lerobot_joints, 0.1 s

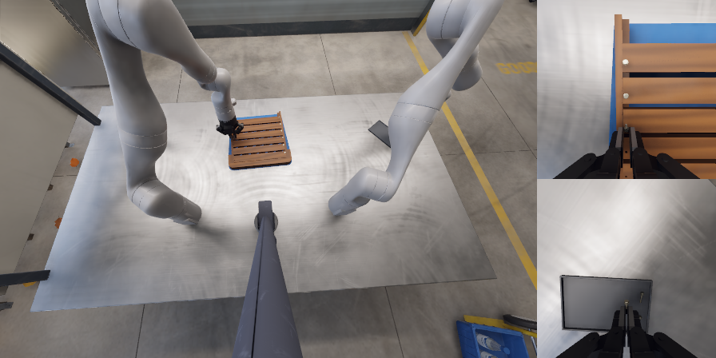R joints -21 47 40 98 -38 50 28, 403 -680 58, 1 0 -100, -77 -64 -1, 2. L joints 38 35 15 113 -15 34 -15, 424 141 60, 0 0 -100, 5 -100 0, 8. Camera -104 -3 800, 36 -2 -93, -6 -100 0
{"right_j1.pos": -21.4, "right_j2.pos": 46.5, "right_j3.pos": 39.9, "right_j4.pos": 97.9, "right_j5.pos": -38.0, "right_j6.pos": 49.8, "right_j7.pos": 27.8, "right_grip.pos": 2, "left_j1.pos": 38.0, "left_j2.pos": 34.9, "left_j3.pos": 15.1, "left_j4.pos": 112.9, "left_j5.pos": -15.3, "left_j6.pos": 33.9, "left_j7.pos": -15.2, "left_grip.pos": 9}

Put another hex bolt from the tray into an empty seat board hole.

{"right_j1.pos": -21.0, "right_j2.pos": 42.6, "right_j3.pos": 39.1, "right_j4.pos": 98.8, "right_j5.pos": -35.1, "right_j6.pos": 52.6, "right_j7.pos": 31.3, "right_grip.pos": 0, "left_j1.pos": 37.9, "left_j2.pos": 35.1, "left_j3.pos": 15.0, "left_j4.pos": 112.9, "left_j5.pos": -15.3, "left_j6.pos": 33.8, "left_j7.pos": -15.2, "left_grip.pos": 23}
